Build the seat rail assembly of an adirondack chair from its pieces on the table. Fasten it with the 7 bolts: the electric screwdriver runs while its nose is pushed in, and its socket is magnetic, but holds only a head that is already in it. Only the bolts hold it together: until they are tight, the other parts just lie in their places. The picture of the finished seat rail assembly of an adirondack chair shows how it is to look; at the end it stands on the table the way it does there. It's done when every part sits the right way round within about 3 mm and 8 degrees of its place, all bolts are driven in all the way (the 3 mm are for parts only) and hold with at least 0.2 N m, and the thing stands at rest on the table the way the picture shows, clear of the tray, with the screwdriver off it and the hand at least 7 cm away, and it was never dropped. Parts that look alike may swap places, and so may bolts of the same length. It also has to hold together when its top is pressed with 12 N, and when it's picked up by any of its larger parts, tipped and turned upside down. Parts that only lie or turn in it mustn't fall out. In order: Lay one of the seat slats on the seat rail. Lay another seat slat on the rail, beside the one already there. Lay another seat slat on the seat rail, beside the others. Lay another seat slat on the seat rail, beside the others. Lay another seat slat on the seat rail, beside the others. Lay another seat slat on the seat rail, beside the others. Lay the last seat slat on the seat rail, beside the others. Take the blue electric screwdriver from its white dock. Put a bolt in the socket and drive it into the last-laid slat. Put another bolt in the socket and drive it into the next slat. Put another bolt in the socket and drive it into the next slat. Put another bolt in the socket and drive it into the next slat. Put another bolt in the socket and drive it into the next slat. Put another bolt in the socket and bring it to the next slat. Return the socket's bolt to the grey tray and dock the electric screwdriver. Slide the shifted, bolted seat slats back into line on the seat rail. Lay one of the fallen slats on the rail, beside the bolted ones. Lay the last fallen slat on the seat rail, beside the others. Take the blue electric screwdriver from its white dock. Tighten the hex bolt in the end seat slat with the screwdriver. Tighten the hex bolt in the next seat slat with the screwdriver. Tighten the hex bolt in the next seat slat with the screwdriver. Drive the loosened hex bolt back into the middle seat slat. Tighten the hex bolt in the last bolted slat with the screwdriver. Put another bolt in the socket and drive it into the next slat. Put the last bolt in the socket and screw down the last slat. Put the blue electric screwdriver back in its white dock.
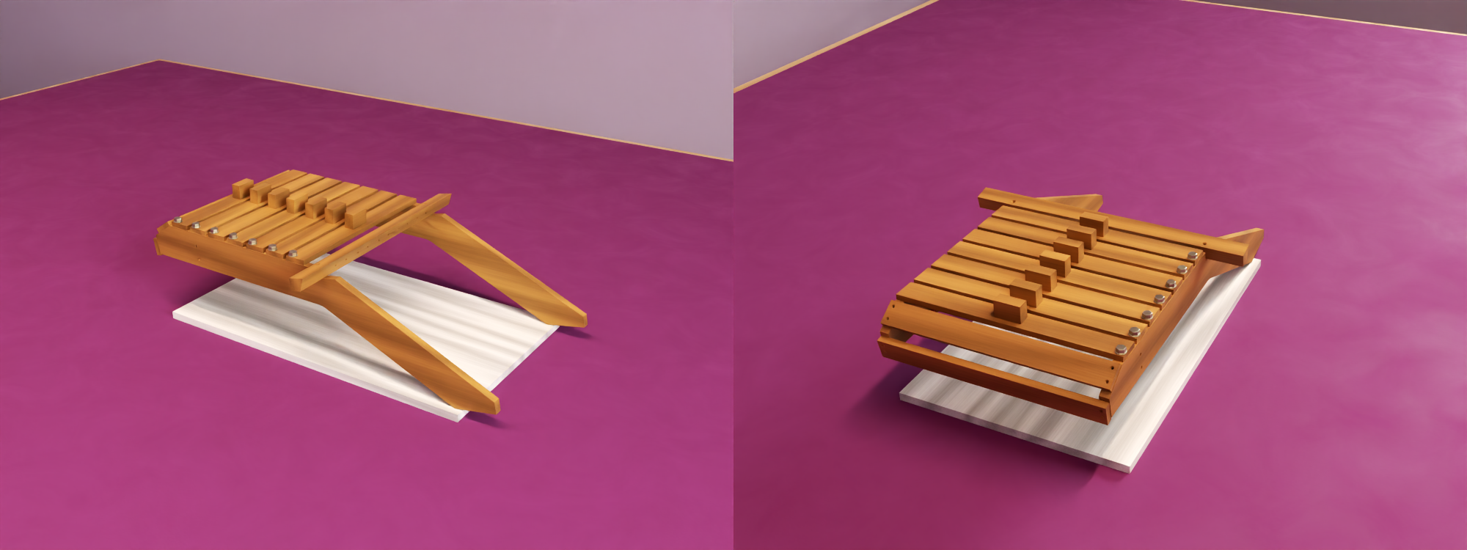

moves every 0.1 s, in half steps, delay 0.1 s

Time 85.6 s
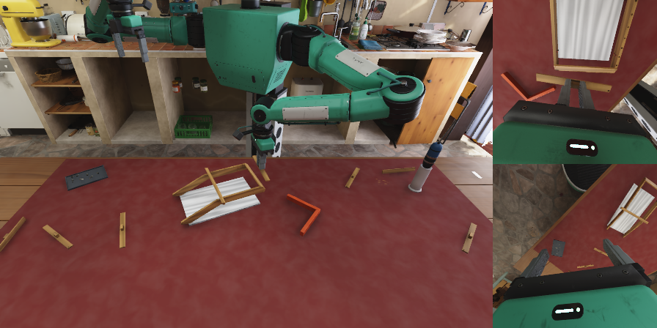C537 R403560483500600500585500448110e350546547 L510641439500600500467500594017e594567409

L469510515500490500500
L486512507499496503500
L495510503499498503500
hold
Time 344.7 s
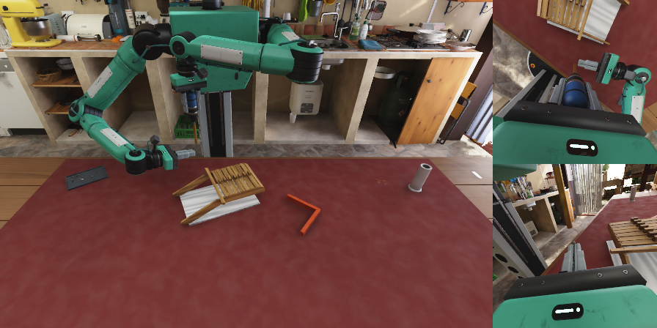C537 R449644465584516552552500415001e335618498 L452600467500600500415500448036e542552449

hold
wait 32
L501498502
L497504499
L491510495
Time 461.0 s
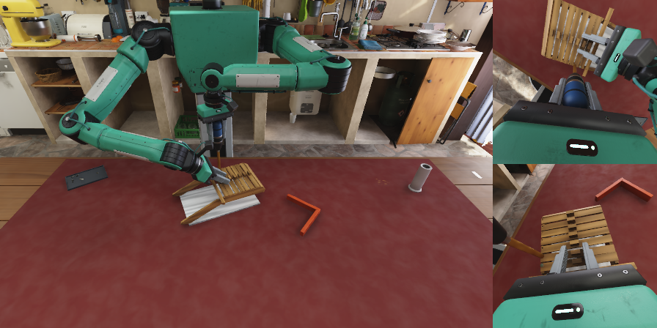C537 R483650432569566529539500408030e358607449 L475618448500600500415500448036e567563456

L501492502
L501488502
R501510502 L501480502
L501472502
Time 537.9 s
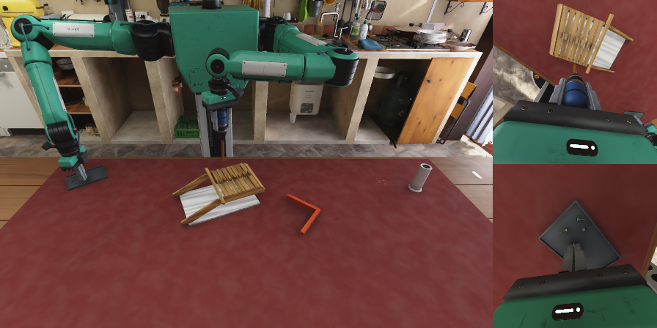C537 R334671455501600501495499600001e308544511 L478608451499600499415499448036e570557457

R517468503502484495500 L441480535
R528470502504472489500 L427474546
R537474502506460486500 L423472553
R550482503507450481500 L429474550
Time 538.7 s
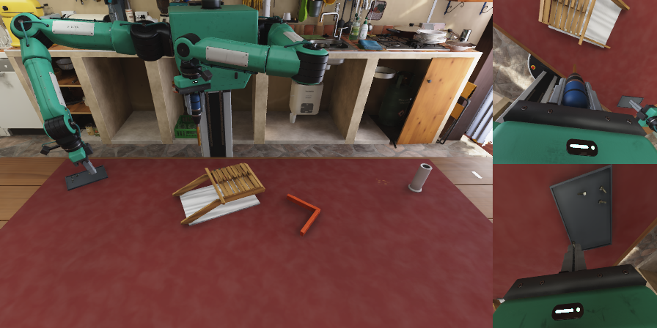C537 R350663456519597512443501582001e308544509 L454600466500600500415499448036e545553449

R561490506497442470500 L495494507
R557490503494444470500
R557488503493444468500 L499494503
R559488503491444467500
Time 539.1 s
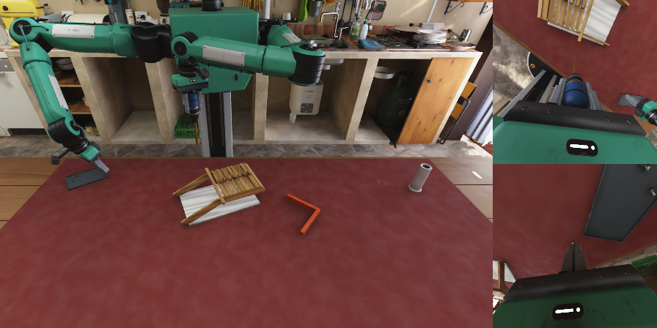C537 R362661457533592520416519551001e309548504 L453600467499600500415499448036e544554449

R561488502489446468500
R562488504488448466500
R562488504484450463500
R560488504482452462500
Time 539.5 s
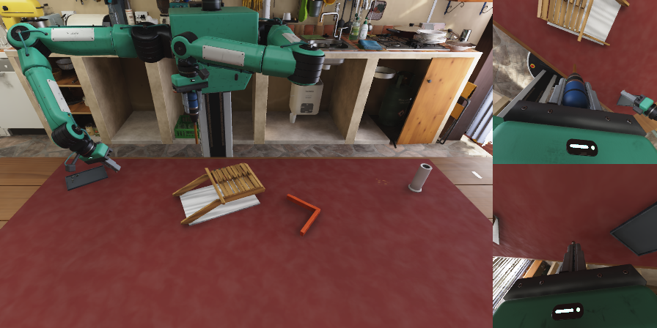C537 R375659457546584529411544513001e310551498 L453600467499600500415499448036e544554449

R560486504482452462500
R560484504481454460500
R559486503478456459500e510512457
R559488503476458459500
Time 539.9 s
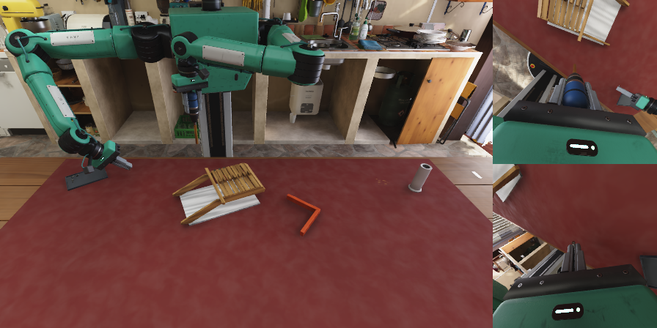C537 R388656457557574535429566477001e311555491 L453600467499600500415499448036e544553449

R561488502475458457500
R558488501473460458500
R556486502472462456500e517518456
R555486504472466456500
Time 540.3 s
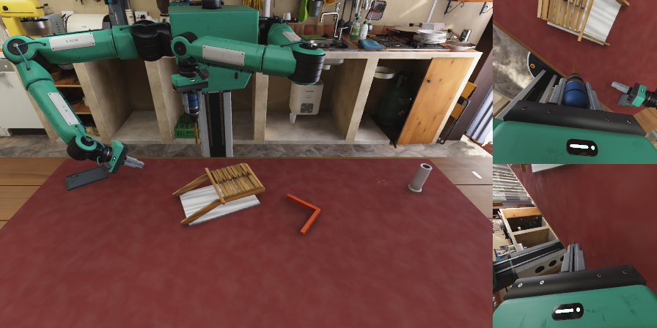C537 R400654457567562541463576447001e314558482 L453600467499600500415499448036e544553449

R559486503469468455500
R561486506467468454500
R559484507467470454500e519524462
R558484505466474452500
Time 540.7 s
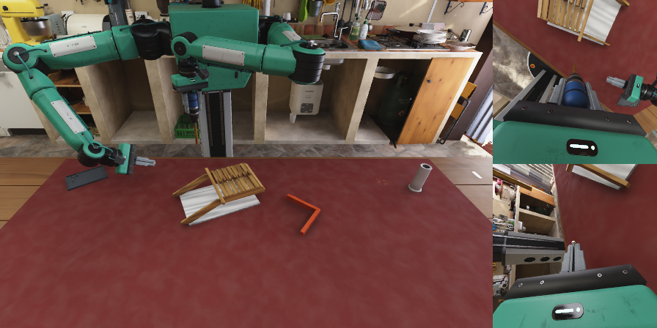C537 R412651458575547546504567426001e318563474 L453600467499600500415499448036e544553449

R557484503466476452500
R557484503465478450500
R559484503463482451500
R556486502464484453500
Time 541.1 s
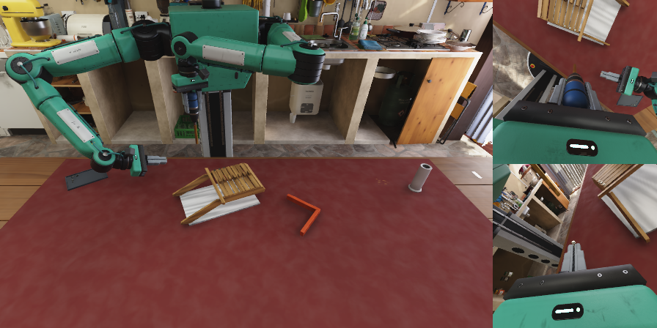C537 R424648458581531550537539416001e323570468 L453600467499600500415499448036e544553449

R555488504468486456500e525534470
R558488510473490462500
R559488516480494472500
R556490524488498484500
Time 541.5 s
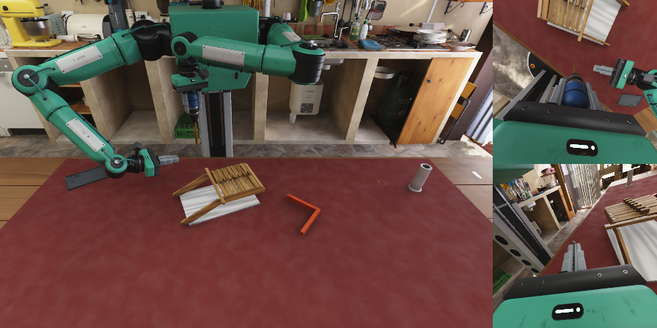C537 R436646459584518552551507414001e328577463 L453600467499600500415499448036e544553449

R551492528492500493500
R544496527496500497500
R532496520
R519498511
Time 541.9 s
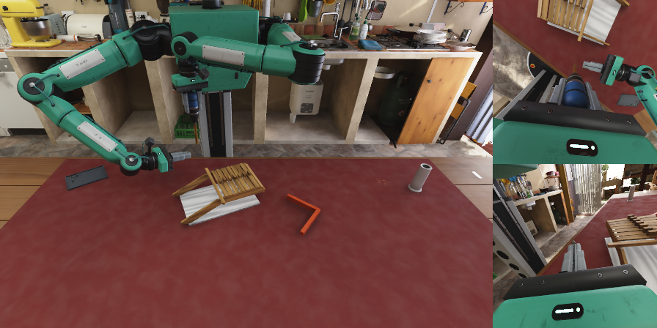C537 R446645464584515552552500415001e330581461 L453600467499600500415499448036e544553449

R510498506
R505496506
R505496506
R504496505
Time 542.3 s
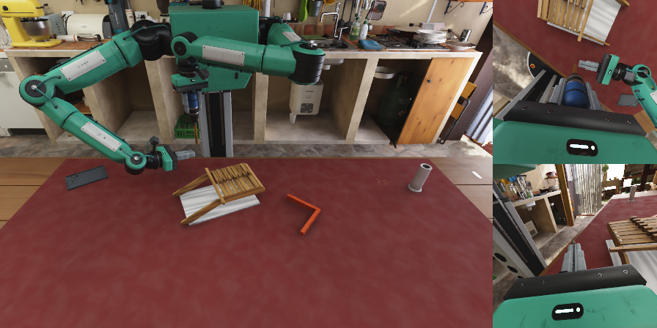C537 R448645465584515552552500415001e331581460 L453600467499600500415499448036e543553449

R504498505
hold
hold
hold
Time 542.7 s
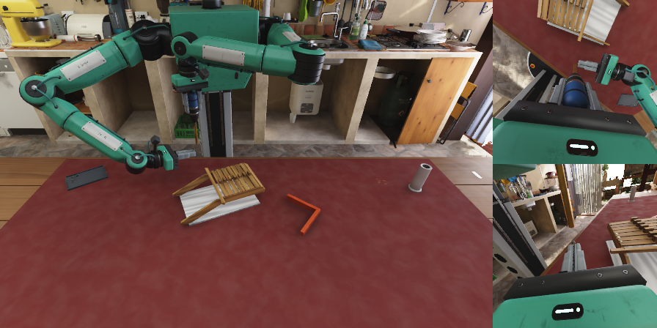C537 R449645465584515551552500415001e331582460 L453600467499600500415499448036e543553449

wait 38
Re495514513
Re492526526
Re491532533
Re493532532
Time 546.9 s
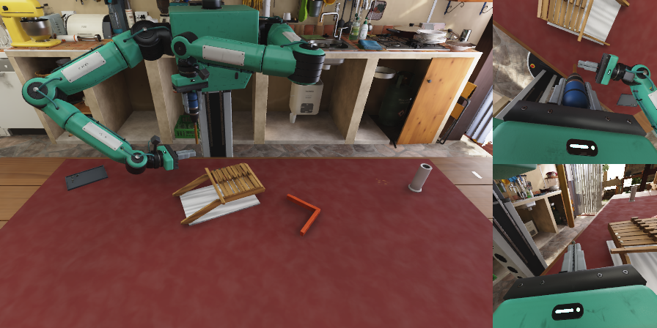C537 R449645465584515552552500415001e330586465 L453600467499600500415499448036e544553449

Re493532532
Re496534533
Re497534535
Re499534534
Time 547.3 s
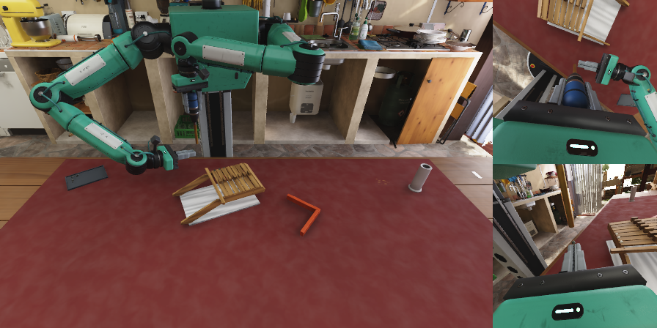C537 R449645465584516552552500415001e328592472 L453600467499600500415499448036e544553449

Re501536535
Re503538539
Re504540540
Re507544541
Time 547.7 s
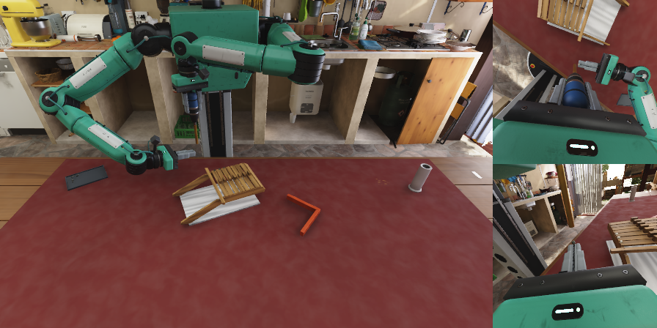C537 R449645465584515552552500415001e328600480 L453600467499600500415499448036e544553449

Re509544542
Re515546546
Re519550549
Re522552550 L502498504
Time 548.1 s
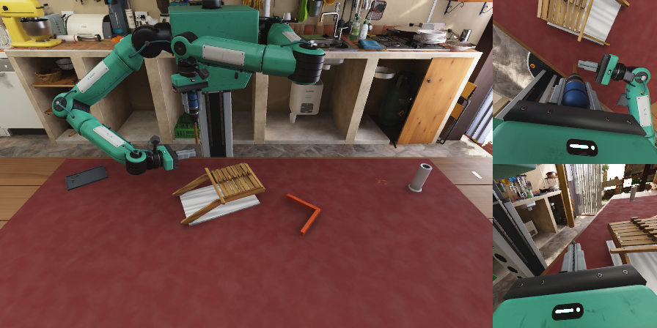C537 R449645465584515552552500415001e331609490 L453600467499600500415499448036e544553449

Re527554551
Re530550548
hold
hold
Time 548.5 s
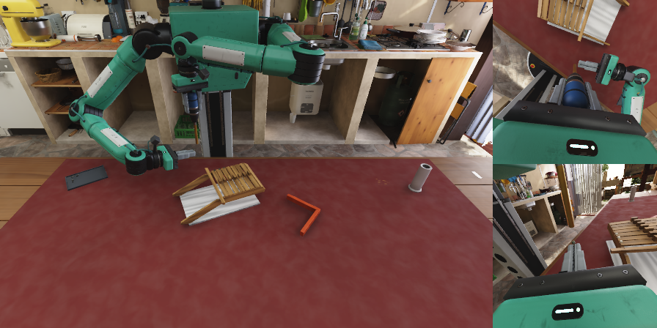C537 R449645465584515551552500415001e335618499 L453600467499600500415499448036e544553449

hold
hold
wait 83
L501498502
L496502500
